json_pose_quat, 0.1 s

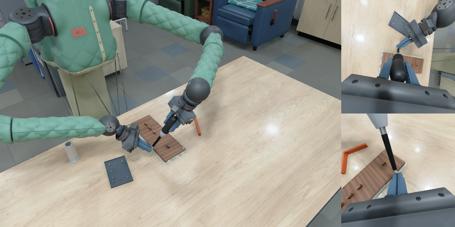R 740 -59 828, 47 57 -67, 76 -65 -1, 2. L 801 14 969, -34 -39 -86, -94 10 33, 32. Base. Camera 1422 -450 1693, -61 46 -65, 62 78 -2
{"right": {"position": [0.740, -0.059, 0.828], "rotation": [0.173, -0.830, -0.384, -0.365], "gripper": 0.002}, "left": {"position": [0.801, 0.014, 0.969], "rotation": [0.268, 0.672, -0.690, 0.023], "gripper": 0.032}, "base": [0.000, 0.000, 0.000]}

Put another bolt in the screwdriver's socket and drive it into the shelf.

{"right": {"position": [0.740, -0.058, 0.832], "rotation": [0.176, -0.828, -0.383, -0.370], "gripper": 0.000}, "left": {"position": [0.799, 0.013, 0.965], "rotation": [0.266, 0.673, -0.690, 0.026], "gripper": 0.000}}
